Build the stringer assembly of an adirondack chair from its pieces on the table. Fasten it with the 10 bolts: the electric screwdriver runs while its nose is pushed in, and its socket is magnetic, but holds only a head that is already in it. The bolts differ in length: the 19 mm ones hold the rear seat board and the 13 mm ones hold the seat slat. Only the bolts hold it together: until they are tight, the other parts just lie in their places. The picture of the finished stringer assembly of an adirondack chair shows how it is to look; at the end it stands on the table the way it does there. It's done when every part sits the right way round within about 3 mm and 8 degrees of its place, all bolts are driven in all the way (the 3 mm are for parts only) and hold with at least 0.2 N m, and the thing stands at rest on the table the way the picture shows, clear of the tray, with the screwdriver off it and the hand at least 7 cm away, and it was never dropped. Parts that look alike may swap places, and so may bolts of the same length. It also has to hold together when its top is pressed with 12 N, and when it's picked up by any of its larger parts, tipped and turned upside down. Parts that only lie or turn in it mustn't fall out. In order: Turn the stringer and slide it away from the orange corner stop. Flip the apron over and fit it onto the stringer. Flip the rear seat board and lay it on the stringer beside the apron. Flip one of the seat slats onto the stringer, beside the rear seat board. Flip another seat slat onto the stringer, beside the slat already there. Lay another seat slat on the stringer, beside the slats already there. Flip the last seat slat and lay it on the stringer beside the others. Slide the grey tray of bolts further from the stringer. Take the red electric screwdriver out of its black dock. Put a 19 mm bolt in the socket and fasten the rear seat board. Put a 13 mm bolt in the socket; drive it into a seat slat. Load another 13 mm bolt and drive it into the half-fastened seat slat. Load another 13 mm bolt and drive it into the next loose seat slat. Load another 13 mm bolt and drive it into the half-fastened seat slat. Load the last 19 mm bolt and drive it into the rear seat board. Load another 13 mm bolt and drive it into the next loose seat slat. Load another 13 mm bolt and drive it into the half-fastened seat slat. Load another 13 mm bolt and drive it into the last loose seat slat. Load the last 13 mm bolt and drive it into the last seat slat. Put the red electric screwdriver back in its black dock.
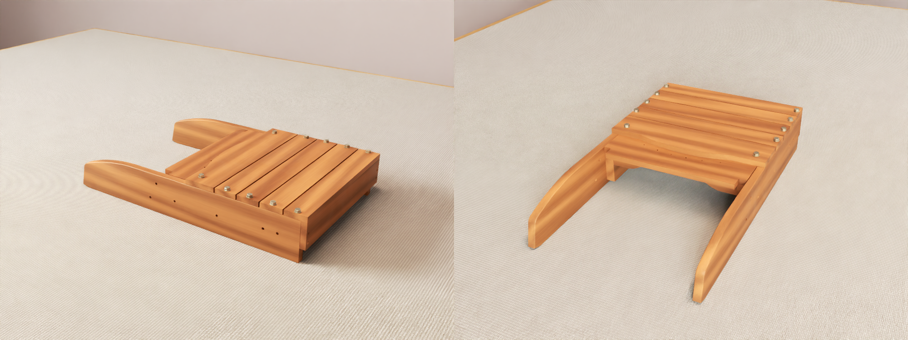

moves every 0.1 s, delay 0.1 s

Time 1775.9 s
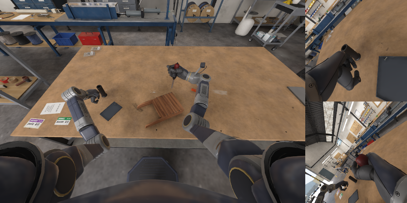C555 R520604379403498476476494597000t535565602i520539567m505538567r491533563l478532560e550613294 L398657359501600499507499400001t518465606i518441608m506457574r490460566l478461560e437626270 E500555

Rr499509493 L535510501500486500500
L532513502500487500500
L525517501500490500500
L516518500500494500500
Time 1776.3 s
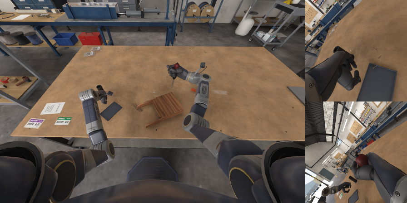C555 R520604379403498476476494597000t535565602i520539567m505538567r491533563l478532560e549613294 L411661360501600499526499404001t518465606i518441608m506457574r490460566l478461560e444629264 E500555

Rm500506491 L507516499500497500500
L502510499
Ri501507490
hold
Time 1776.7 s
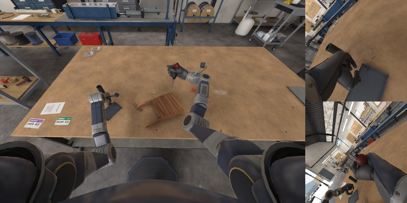C555 R520604379403498476476494597000t535565602i520539567m506538567r491533563l478532560e550613294 L416668361500600500532499405001t518465606i518441608m506457574r490460566l478461560e445630262 E500555

hold
Rl499510487
Rt499502498r499508492
hold
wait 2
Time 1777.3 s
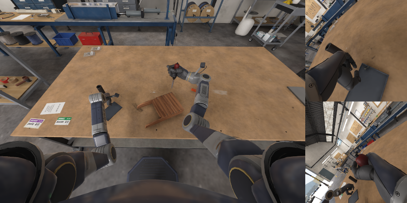C555 R520604379403498476476494597000t534565601i520539567m506538567r491533563l478531560e550613294 L416668361501600500532499405001t518465606i518441608m506457574r490460566l478461560e445630262 E500555

Rt499502499
hold
hold
hold
hold
Rl500510488
hold
Rt499502500
hold
hold
hold
Rt499502498
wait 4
Rt499502498m500506490
hold
hold
Rt499502499r499509493
Rm500506491
hold
L503501500
L507503501
Rl499510489 L512506502
L516508503i500501500
L515509503t500496500i501505500
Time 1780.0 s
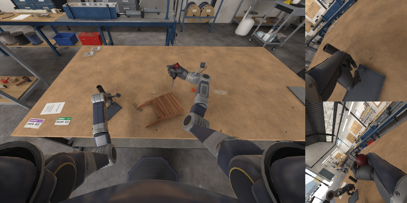C555 R520604379403498476476494597000t534565602i520539567m506538567r491533563l478531560e550613294 L418670362501600499532499405001t518465606i518441608m506457574r490460566l478461560e446630262 E500555

L509510502
L504508500t500496500i501505500
L502505499t500497500i500504500
Rt500502499 L500503499t500497500
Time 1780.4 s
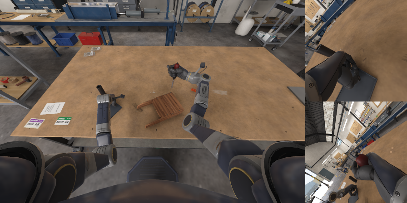C555 R520604379403498476476494597000t534565602i520539567m506538567r491533563l478532560e549613294 L423674363501600499532499405000t518461606i519446608m506457574r490460566l478461560e447630261 E500555

Rl500510488 Lt500496500i500502500
Rr499508492 Lt500498498i500503499r500499500
L498502496t501490493i502510494m500500498r500499498l501500498
Rt499503499 L496502494t503482487i504517488m500500497r500500497l501500497
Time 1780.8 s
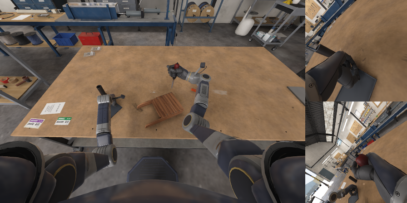C555 R520604379403498476476494597000t535565602i520539567m506538567r491533563l478532560e549613294 L423674363501600500532500405000t517459607i519448608m506457574r490460566l478461560e447630262 E500555

L495501493t504478484i505520484m500500497r500500497
L494501492m500500497r500500497l501500497
L493501492m500500497r500500497
Rm499507491 L493501491i505520484m500500497r500500497l500500498
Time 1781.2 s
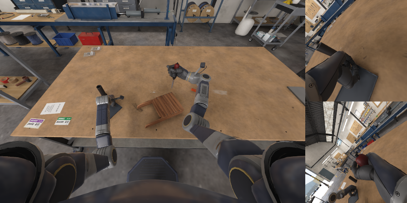C555 R520604379403498476476494597000t535565602i520539567m506538567r491533563l478532560e549613294 L421675361500600500532500405000t517459606i519449607m506457570r490460562l479461557e446631260 E500555

L493501491l500500498
L493501492t503481486i504518486
Rt499503498 L494501494t502488493i502510494m500500502r500500502l500500502
L496501495t501501499i500497499m500500505l500500504
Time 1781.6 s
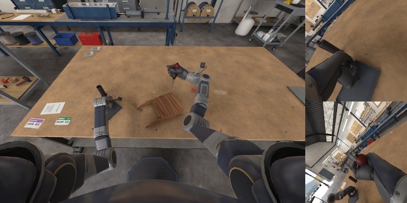C555 R520604379403498476476494597000t535565602i520539567m505538567r491533563l478532560e549613294 L419675358500600500532500405000t517459606i519449607m507457568r490460560l479461554e446631258 E500555

Lt500505500i499493500r500499505l500500503
Li499493501m500500505r500500504l500500502
Lm500500502r500499503l500500502
Li499497502r500500502
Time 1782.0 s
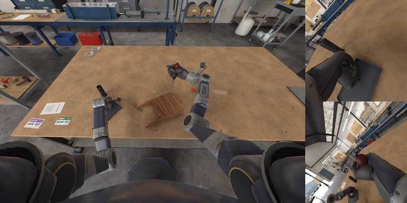C555 R520604379403498476476494597000t535565602i520539567m505538567r491533563l478532560e550613294 L418675357501600500532499405000t518462606i519445606m507457573r490460564l479461557e446631257 E500555

Rt499503497m500506491 Li499497502
Lt500501500i499496502
L500499499
L500497499i499496502
